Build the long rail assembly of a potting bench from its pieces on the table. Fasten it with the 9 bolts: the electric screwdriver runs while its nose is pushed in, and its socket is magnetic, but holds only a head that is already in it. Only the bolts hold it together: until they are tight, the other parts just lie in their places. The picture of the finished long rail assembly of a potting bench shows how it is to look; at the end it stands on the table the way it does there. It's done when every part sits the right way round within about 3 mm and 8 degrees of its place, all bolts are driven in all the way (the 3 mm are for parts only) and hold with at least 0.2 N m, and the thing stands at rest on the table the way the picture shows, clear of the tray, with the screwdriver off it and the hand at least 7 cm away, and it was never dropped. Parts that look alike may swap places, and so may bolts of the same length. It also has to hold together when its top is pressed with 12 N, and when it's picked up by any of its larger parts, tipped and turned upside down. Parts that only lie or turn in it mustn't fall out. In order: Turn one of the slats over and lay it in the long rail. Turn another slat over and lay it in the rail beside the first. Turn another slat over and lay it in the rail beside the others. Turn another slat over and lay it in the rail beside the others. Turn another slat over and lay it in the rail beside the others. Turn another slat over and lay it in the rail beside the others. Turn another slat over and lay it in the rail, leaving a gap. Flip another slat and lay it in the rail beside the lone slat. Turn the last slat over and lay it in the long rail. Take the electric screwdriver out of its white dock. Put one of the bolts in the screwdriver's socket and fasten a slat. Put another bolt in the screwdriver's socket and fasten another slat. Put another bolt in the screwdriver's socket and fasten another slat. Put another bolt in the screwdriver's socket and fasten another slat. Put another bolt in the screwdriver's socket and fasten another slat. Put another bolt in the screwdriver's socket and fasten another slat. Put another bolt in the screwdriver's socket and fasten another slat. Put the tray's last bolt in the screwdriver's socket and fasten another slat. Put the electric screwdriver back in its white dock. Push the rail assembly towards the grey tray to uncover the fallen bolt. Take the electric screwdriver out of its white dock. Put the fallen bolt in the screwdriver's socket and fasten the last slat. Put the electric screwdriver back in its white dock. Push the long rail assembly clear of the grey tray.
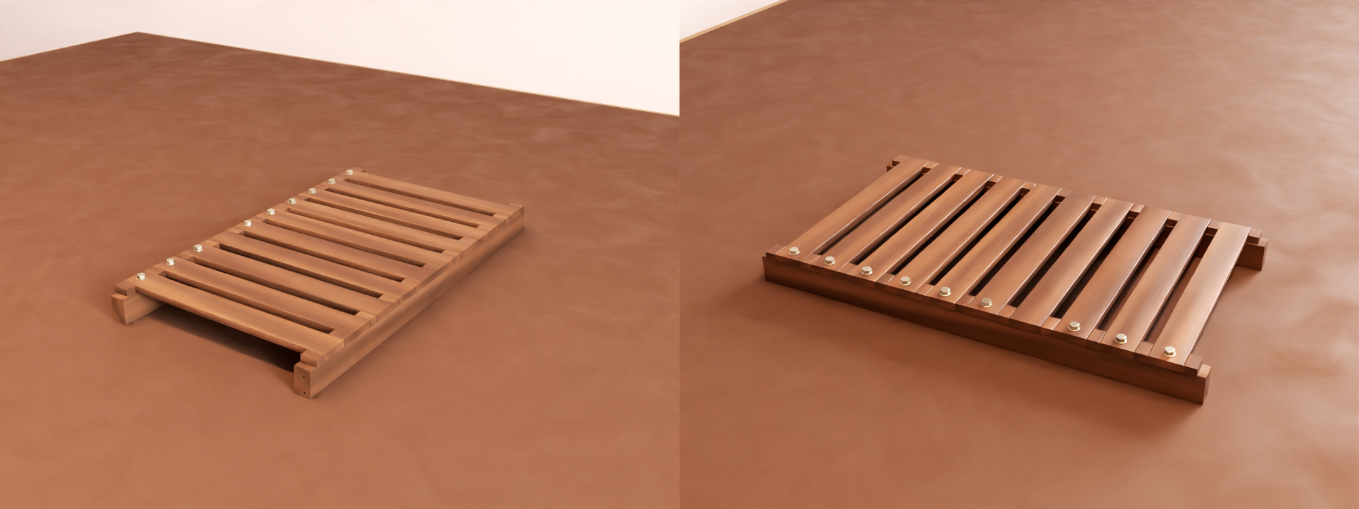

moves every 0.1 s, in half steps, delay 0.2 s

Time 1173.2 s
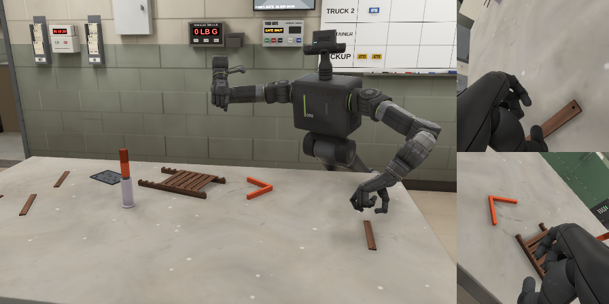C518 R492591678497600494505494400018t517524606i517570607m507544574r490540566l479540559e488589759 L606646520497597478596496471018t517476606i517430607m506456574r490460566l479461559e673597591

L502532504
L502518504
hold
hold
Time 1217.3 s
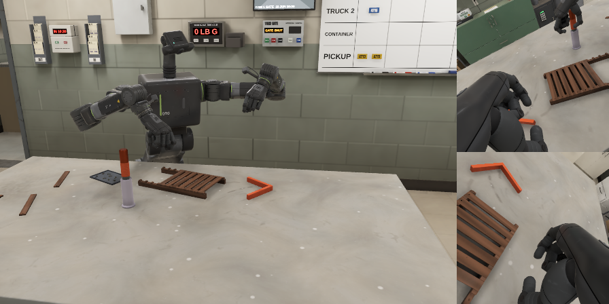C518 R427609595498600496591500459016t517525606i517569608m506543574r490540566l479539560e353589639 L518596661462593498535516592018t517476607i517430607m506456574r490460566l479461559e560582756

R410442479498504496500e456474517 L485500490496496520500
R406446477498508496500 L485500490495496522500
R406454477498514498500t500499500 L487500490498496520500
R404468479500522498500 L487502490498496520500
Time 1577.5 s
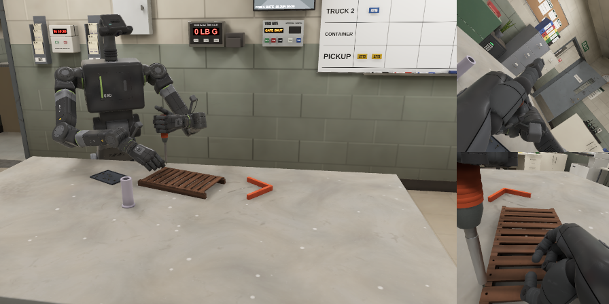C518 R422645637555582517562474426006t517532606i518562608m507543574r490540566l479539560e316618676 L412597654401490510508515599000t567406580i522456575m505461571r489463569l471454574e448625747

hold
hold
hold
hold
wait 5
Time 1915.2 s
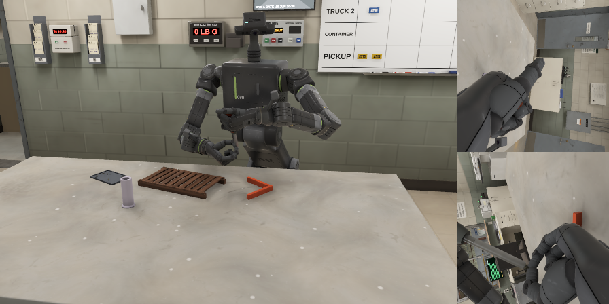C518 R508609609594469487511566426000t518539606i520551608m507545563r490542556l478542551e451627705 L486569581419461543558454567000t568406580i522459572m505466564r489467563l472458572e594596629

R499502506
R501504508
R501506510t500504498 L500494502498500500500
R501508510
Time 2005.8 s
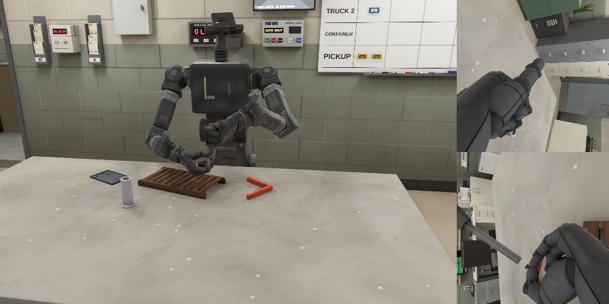C518 R484621603600492500504559420000t518539607i519551608m506545563r490543556l478542551e414626692 L469582565402479497509447584000t568406580i522460571m505466563r488468562l472458572e556601650

R500494498501496492500
R500494498
R500492496
R500494498
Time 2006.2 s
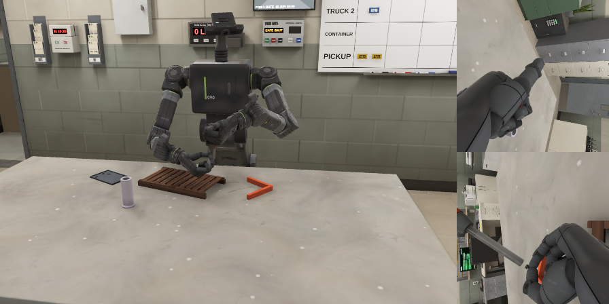C518 R484620602599487502509560420000t518539607i519551608m506545563r490543556l478542551e416626691 L469582565402479497509447584000t568406580i522460571m505466563r488468562l472458572e556601650

R500494498
R500494500
R498494500
R498494500
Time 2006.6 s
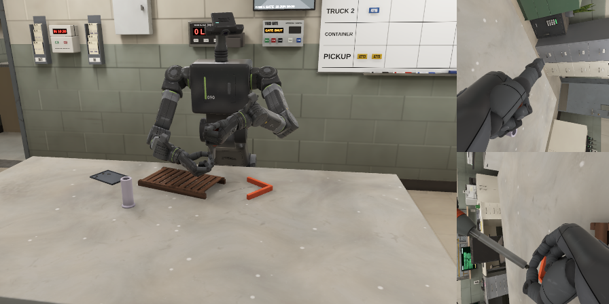C518 R485619601599487502509560420000t518539607i519551608m506545563r490543556l478542551e417625690 L469582565402479497509447584000t568406580i522460571m505466563r488468562l472458572e556601650

hold
hold
R500496502
hold
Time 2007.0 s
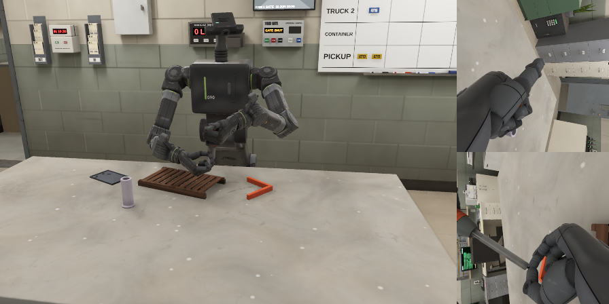C518 R484619601599487502509560421000t517538607i519551608m506545563r490543556l478542551e417625690 L469582565402479497509447584000t568406580i522460571m505466563r488468562l472458572e556601651

R500498504
R499502506
R499504510
R501506512
R501508512 Ll500500498
R499506508
R497502506t501505498
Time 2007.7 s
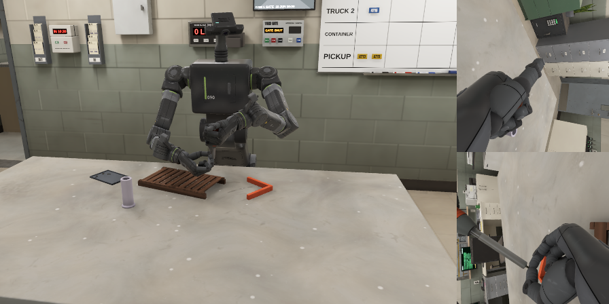C518 R484620602599487502509560420000t518538607i519551608m506545563r490543556l478542551e416626691 L469582565402479497509447584000t568406580i522460571m505466563r488468562l472458572e556601651

Rm500501500
hold
R500498502i501496498
hold
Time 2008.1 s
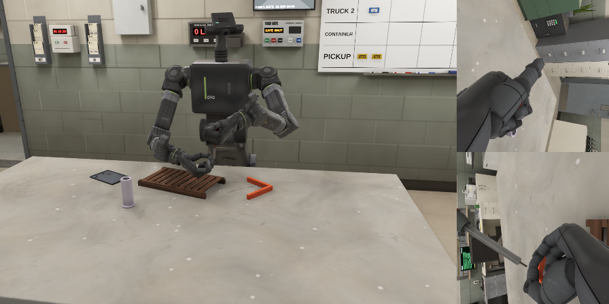C518 R484621603599487502509560421000t517540606i519550607m506545563r490543556l478542551e416627692 L469582564402479497509447584000t568406580i522460571m505466563r488468562l472458572e556601651

hold
hold
hold
hold
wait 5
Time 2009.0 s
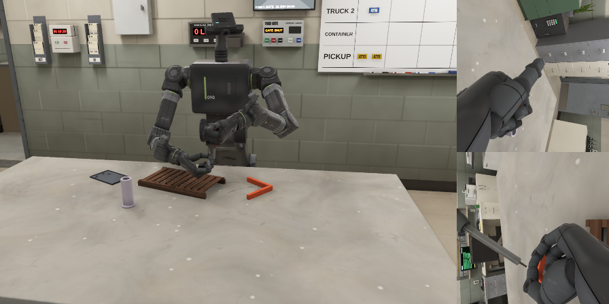C518 R484622603599487502509560420000t518540606i520550607m506545563r490543556l478542551e416627692 L469582565402479497509447584000t568406580i522460571m505466563r488468562l472458572e556601650

hold
hold
hold
hold
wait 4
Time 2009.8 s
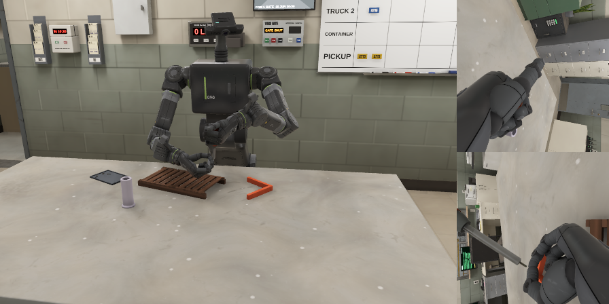C518 R484621603599487502509560420000t518540606i520550607m506545563r490543556l478542551e416627692 L469582565402479497509447584000t568406580i522460571m505466563r488468562l472458572e556601650

hold
hold
hold
hold
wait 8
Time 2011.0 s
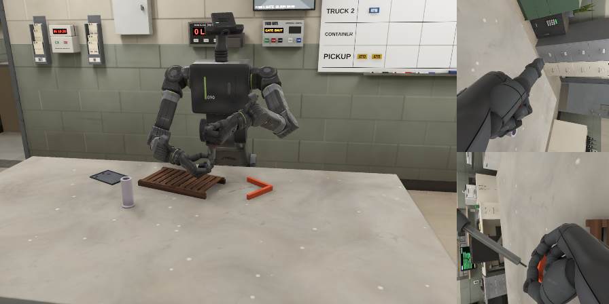C518 R484622603599487502509560420000t518540606i520550607m506545563r490543556l478542551e416627692 L469582565402479497509447584000t568406580i522460571m505466563r488468562l472458572e556601650

Lm500497495
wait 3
R491506509498500502500t500503498i500498498m500499502r500499501l500499501
R480518516t500502499i500500499m500498506r499500504l501499504
R471520521491498509500t500496500i499507501m500500508r500497507l501498507 L497496512498502500500
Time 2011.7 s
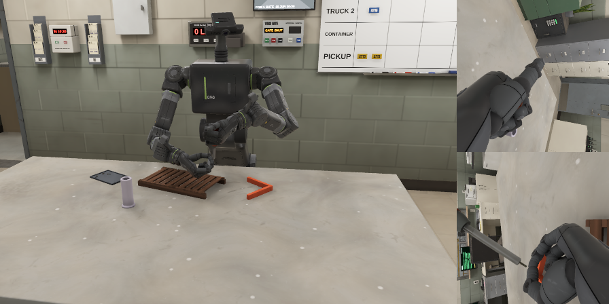C518 R484622603599487502509560420000t518540606i520550607m506545563r490543556l478542551e416627692 L469582565402479497509447584000t568406580i522460571m505466563r488468562l472458572e556601650

R469512521482494520500t500499500i499504501m500500506r500498505l501499504e467496510 L495498526494504499500
R469504521477492525500t500495501i499507501m500500506r500499503l500500502 L489500545488508501500
R474502519477492525500t500499500i499502500r500500502l500500502 L485500561484512502500e518530520
R474500519475492527500t500497500i499504500m500500502r500500502 L479500574481514504500
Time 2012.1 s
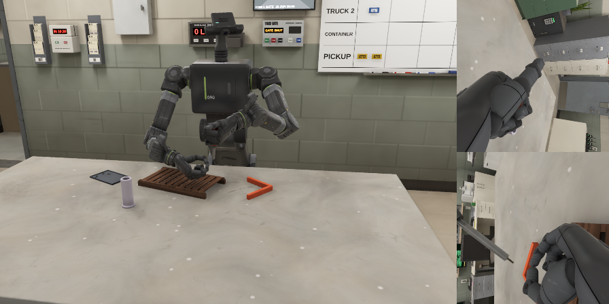C518 R479626607600497505506553415000t518539606i519555608m507544571r490540562l479540557e412627695 L468582568402479499510450586000t568406580i522460571m505466563r488468562l472458572e557602651

R475500521475492527500i500501500r500500502 L479500578481514504500
R475500521475492525500t500498500i500502500r500500502l500500501 L479502580481516504500
R475502521477492525500t500498500 L481504580479516504500
R476500519477494525500 L481504578479516504500
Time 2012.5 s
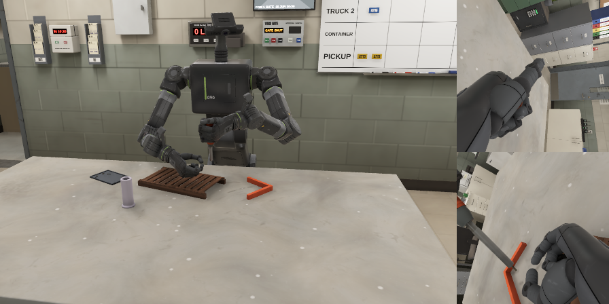C518 R473629611598518509502538407000t518536606i518558608m507544574r490540565l479540559e405626697 L464583583403477512520462590000t568406580i522460571m505466563r488468562l472458572e561609656

R476498519477494527500i500501500 L481502578479516504500
R478500520477492527500t500499500 L481500578479516504500e507524525
R478500520475492525500i500501500 L481500580479514504500
R478500520475492525500 L479502580479514504500
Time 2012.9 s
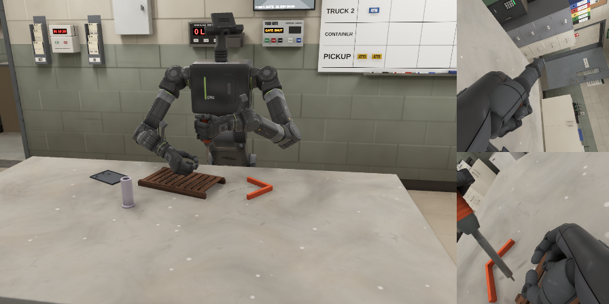C518 R467631615592538509501522402002t517534606i518560608m507544574r490540566l478540559e399625699 L460584600406477526531477592000t568406580i522460571m505466563r488468561l472458572e562617663

R475502521477492527500t500499500i499501500 L478502582479516504500
R477502522477492525500 L477500580479516504500r500498496
R477502522477492525500i500501500 L479498576479516504500
R479502522475492527500 L479498578477516503500
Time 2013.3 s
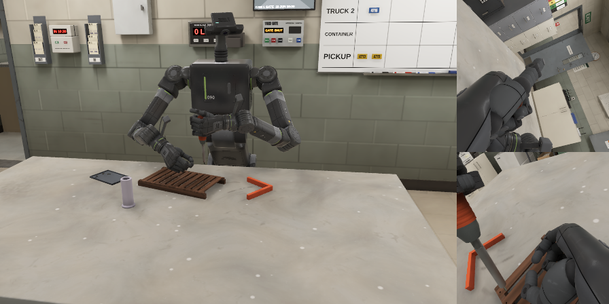C518 R461633618583556506504505400004t517533606i518561608m507544574r490540566l478540559e393623702 L456585617410479538541491591000t568406580i522460571m505466563r488468561l472458572e563622669

R479502522475492527500t500499501i500501500 L479498578477516503500l500500498
R479502522477492525500 L477498578479516504500
R479502522477494525500t500498500 L479502576479516504500
R479512524477494525500i500501500 L485516563484512502500
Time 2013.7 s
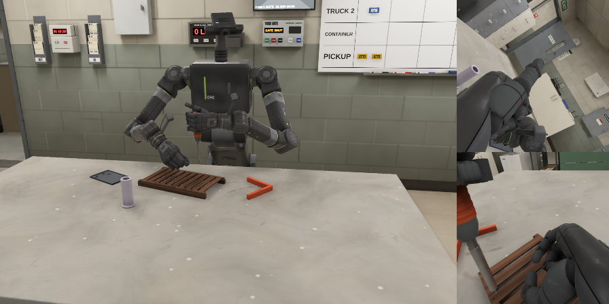C518 R455635622570571499510488401005t517533606i518562608m507544574r490540566l478540559e388621707 L451586633416483551551506586000t568406580i522460571m505466563r489468561l472458572e561627673

R481522522477492523500 L490534547488508501500
R486532514486494516500 L497540526494506501500
R495540507493498507500 L501536510
R500530502 L504520500498500500500m500497495
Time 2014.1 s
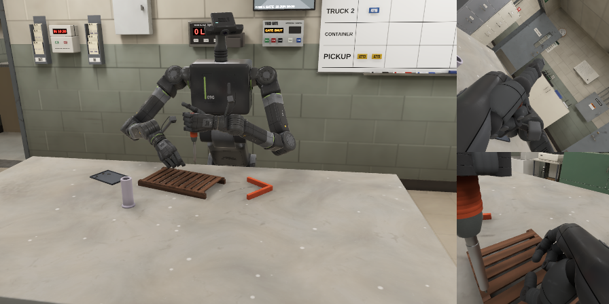C518 R450640625558581490518475405007t517531606i518563608m507544574r490540566l478540559e383620712 L448591645420488559557516581000t568406580i522460571m505466563r489468561l472458572e560631678

R502512502
hold
hold
hold
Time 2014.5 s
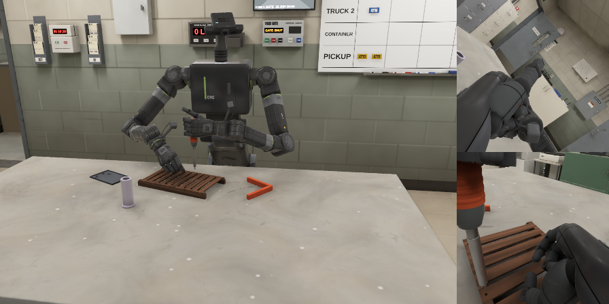C518 R449645626556582489519474405007t517531606i518563608m507544574r490540566l478540559e383622715 L449596645420488559557517580000t568406580i522460571m505467563r489468561l472458572e559633682

hold
hold
hold
hold
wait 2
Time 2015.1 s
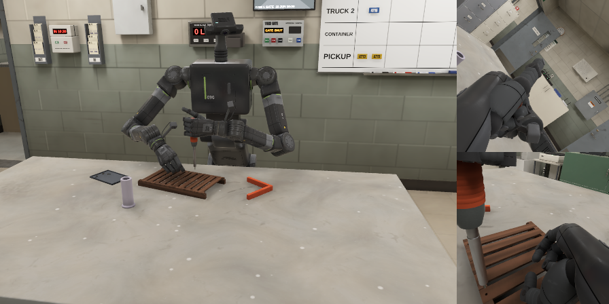C518 R449645626556582489519474405007t517531606i518563608m507544574r490540566l478540559e383622715 L449595645420488559557517580000t568406580i522460571m505467563r489468561l472458572e559633682

hold
hold
hold
hold
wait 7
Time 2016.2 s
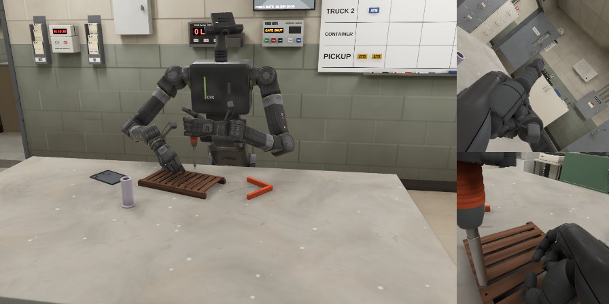C518 R449645626556582488519474405007t517531606i518563608m507544574r490540566l478540559e383622715 L449595645420488559557517580000t568406580i522460571m505467563r489468561l472458572e559633682

hold
hold
hold
hold
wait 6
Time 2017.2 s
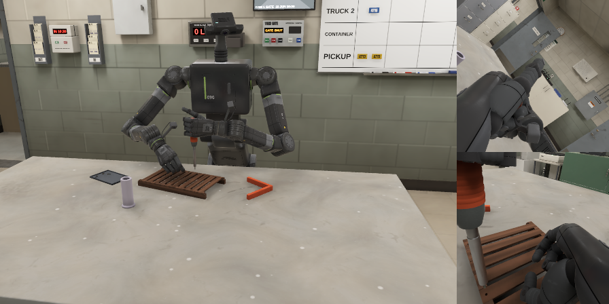C518 R449645626556582488519474405007t517531606i518563608m507544574r490540566l478540559e383622715 L449595645420488559557517580000t568406580i522460571m505467563r489468561l472458572e559633682

hold
hold
hold
hold
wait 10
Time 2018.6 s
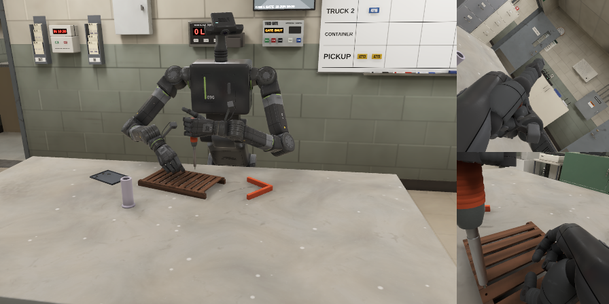C518 R449645626556582488519474405007t517531606i518563608m507544574r490540566l478540559e383622715 L449595645420488559557517580000t568406580i522460571m505467563r489468561l472458572e559633682

hold
hold
hold
hold
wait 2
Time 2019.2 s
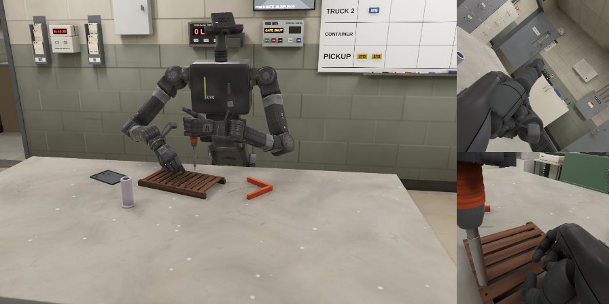C518 R449645626556582488519474405007t517531606i518563608m507544574r490540566l478540559e383622715 L449595645420488559557517580000t568406580i522460571m505467563r489468561l472458572e559633682

hold
hold
hold
hold
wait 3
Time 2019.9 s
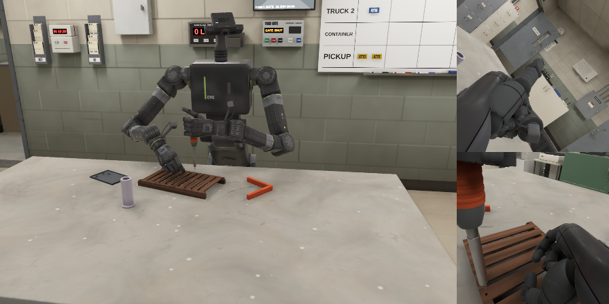C518 R449645626556582488519474405007t517531606i518563608m507544574r490540566l478540559e383622715 L449595645420488559557517580000t568406580i522460571m505467563r489468561l472458572e559633682

hold
hold
hold
hold
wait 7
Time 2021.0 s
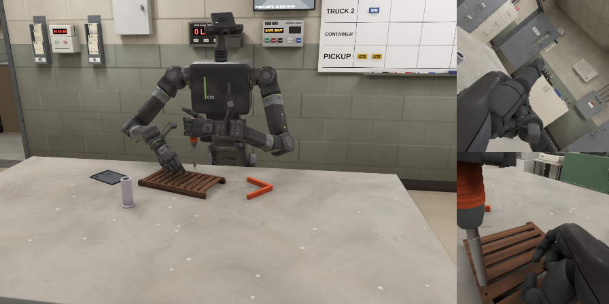C518 R449645626556582488519474405007t517531606i518563608m507544574r490540566l478540559e383622715 L449595645420488559557517580000t568406580i522460571m505467563r489468561l472458572e559633682

hold
hold
hold
hold
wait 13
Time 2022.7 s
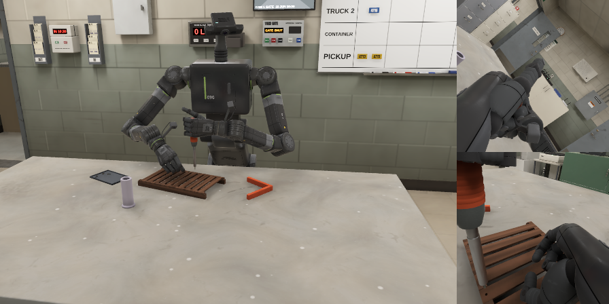C518 R449645626556582488519474405007t517531606i518563608m507544574r490540566l478540559e383622715 L449595645420488559557517580000t568406580i522460571m505467563r489468561l472458572e559633682

hold
hold
hold
hold
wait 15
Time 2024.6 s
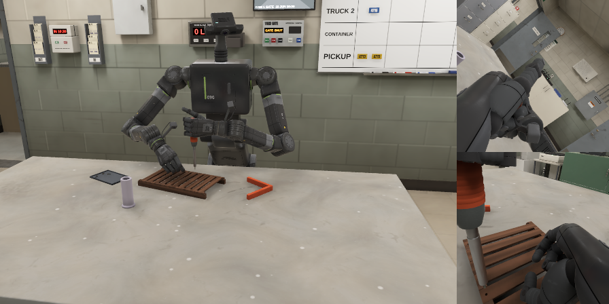C518 R449645626556582488519474405007t517531606i518563608m507544574r490540566l478540559e383622715 L449595645420488559557517580000t568406580i522460571m505467563r489468561l472458572e559633682

hold
hold
hold
hold
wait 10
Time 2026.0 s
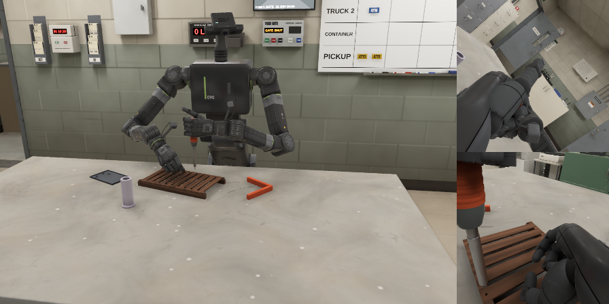C518 R449645626556582488519474405007t517531606i518563608m507544574r490540566l478540559e383622715 L449595645420488559557517580000t568406580i522460571m505467563r489468561l472458572e559633682

hold
hold
hold
hold
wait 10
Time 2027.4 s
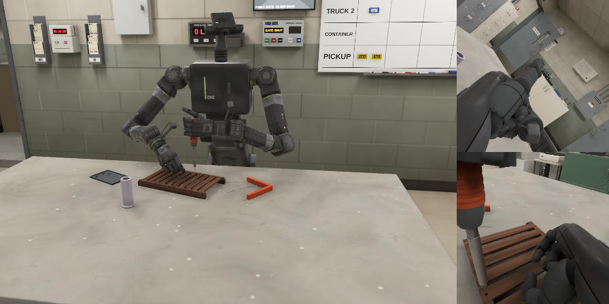C518 R449645626556582488519474405007t517531606i518563608m507544574r490540566l478540559e383622715 L449595645420488559557517580000t568406580i522460571m505467563r489468561l472458572e559633682

hold
hold
hold
hold
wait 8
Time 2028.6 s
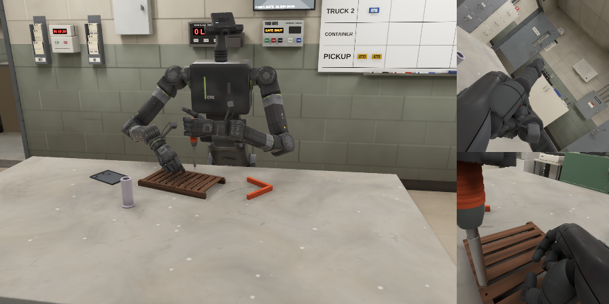C518 R449645626556582488519474405007t517531606i518563608m507544574r490540566l478540559e383622715 L449595645420488559557517580000t568406580i522460571m505467563r489468561l472458572e559633682

hold
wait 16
L502500502
L502506504
L502512504
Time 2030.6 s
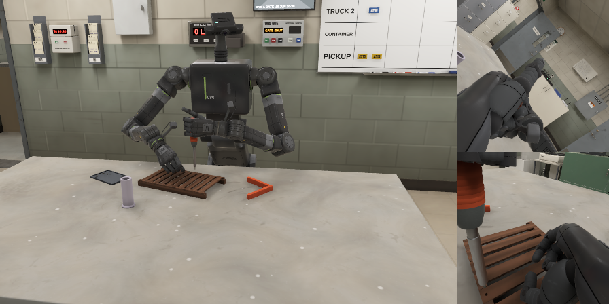C518 R449645626556582488519474405007t517531606i518563608m507544574r490540566l478540559e383622715 L449595645420488559557517580000t568406580i522460571m505467563r489468561l472458572e559633682

L500514502
L500512502
L502508502
L502506500
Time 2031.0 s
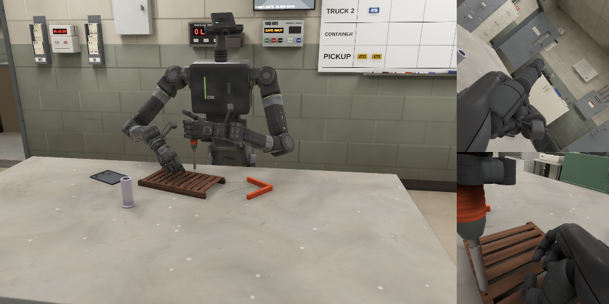C518 R449645626556582488519474405007t517531606i518563608m507544574r490540566l478540559e383622715 L448598645420488559557517580000t568406580i522460571m505467563r489468561l472458572e559634683

L502504500
L502502502
L504500500
L506500501
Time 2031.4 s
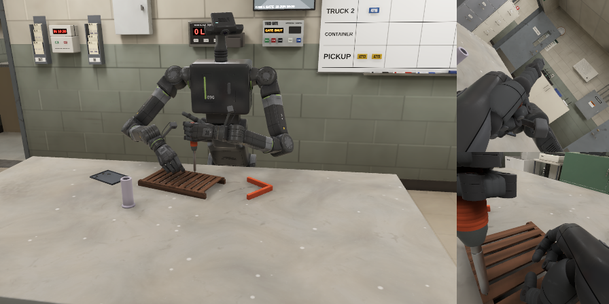C518 R449645626556582488519474405007t517531606i518563608m507544574r490540566l478540559e383622715 L448600645420488559557517580000t568406580i522460571m505467563r489468561l472458572e558635684

L504500502
L501498506
L499498506
L500500504
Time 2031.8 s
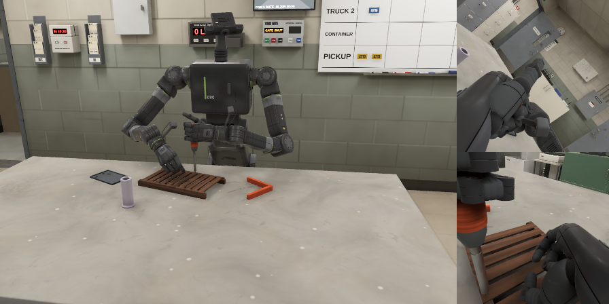C518 R449645626556582488519474405007t517531606i518563608m507544574r490540566l478540559e383622715 L449601645420487559557517580000t568406580i522460571m505467563r489468561l472458572e558635685

L498500502
hold
L500498500
L502500498l500500498
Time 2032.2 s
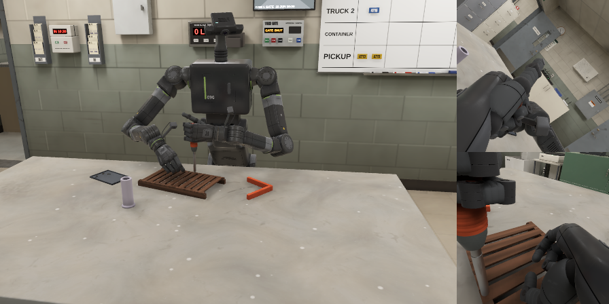C518 R449645626556582489519474405007t517531606i518563608m507544574r490540566l478540559e383622715 L448601646420488559557517580000t568406580i522460571m505467563r489468561l472458572e558635685

L502500498
L504500498
L504500502
hold
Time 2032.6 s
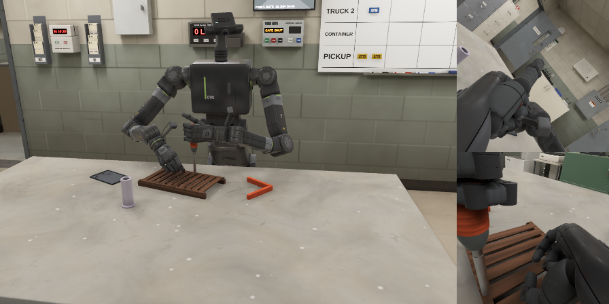C518 R449645626556582488519474405007t517531606i518563608m507544574r490540566l478540559e383622715 L448601645420488559557517580000t568406580i522460571m505467562r489468561l472458572e558635685

hold
hold
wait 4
Le478514518
hold
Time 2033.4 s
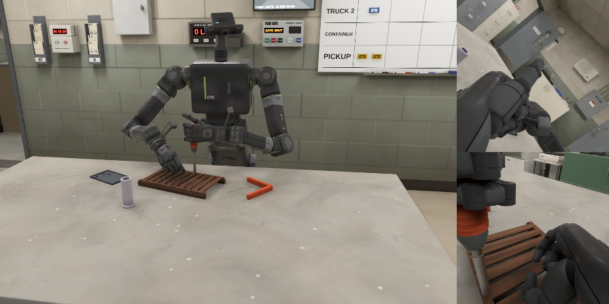C518 R449645626556582488519474405007t517531606i518563608m507544574r490540566l478540559e383622715 L449601645420488559557517580000t568406580i522460571m505467563r489468561l472458572e558635685

hold
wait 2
Li500499498m500498499r500498499
L502502502
Li500499494m500497494r500498495
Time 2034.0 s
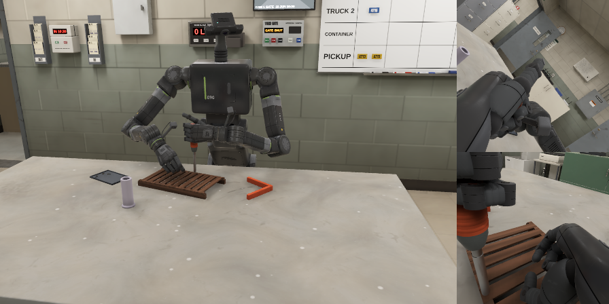C518 R449645626556582488519474405007t517531606i518563608m507544574r490540566l478540559e383622715 L449601645420488559557517580000t568406580i522460571m505467563r489468561l472458572e555637687

L502502500r500498495
L502502500
L502504500
hold
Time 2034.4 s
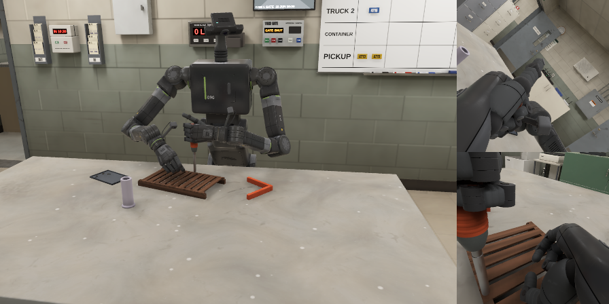C518 R449645626556582488519474405007t517531606i518563608m507544574r490540566l478540559e383622715 L449602646420488559557517580000t568406580i522461571m505467562r489468561l472458572e555637687

hold
hold
L502504500
hold
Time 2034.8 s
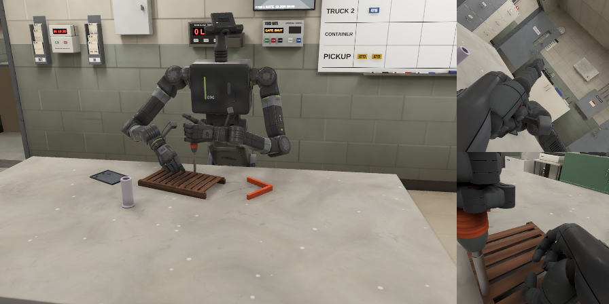C518 R449645626556582488519474405007t517531606i518563608m507544574r490540566l478540559e383622715 L449602646420488559557517580000t568406580i522461571m505467562r489468561l472458572e555637687

hold
hold
hold
L502504500
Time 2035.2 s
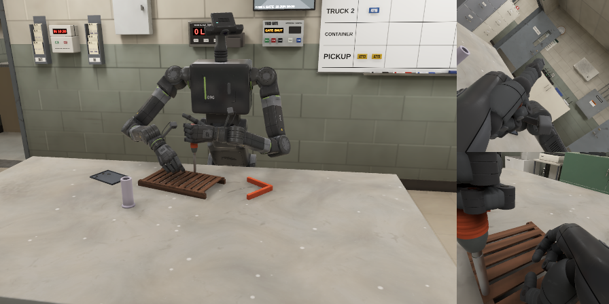C518 R449645626556582488519474405007t517531606i518563608m507544574r490540566l478540559e383622715 L449602646420489559557517580000t568406580i522461571m505467562r489468561l472458572e555637688

hold
hold
hold
hold
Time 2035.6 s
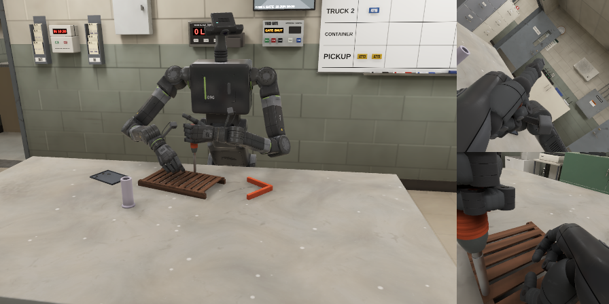C518 R449645626556582488519474405007t517531606i518563608m507544574r490540566l478540559e383622715 L449602646420489559557517580000t568406580i522461571m505467562r489468561l472458572e555637688

L502504498
hold
L502504500
hold
